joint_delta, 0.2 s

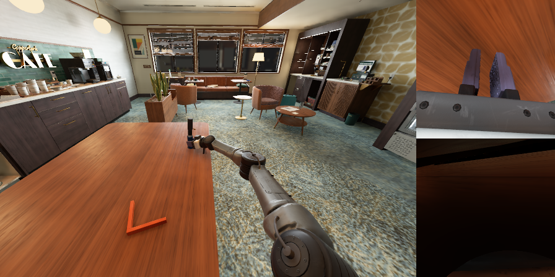R joints 39 75 -38 43 142 -21 114, 525 -866 43, 91 -30 -29, 31 95 -1, 40. L joints 109 34 -109 62 108 -89 86, 657 297 137, 0 0 -100, -87 50 0, 17. Torso joints 114. Base. Head -74 29. Camera 183 -90 530, 24 -84 -48, -96 -27 0

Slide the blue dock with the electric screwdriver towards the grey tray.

R482497521519516467472461 L500500499495499498495500 B500500500
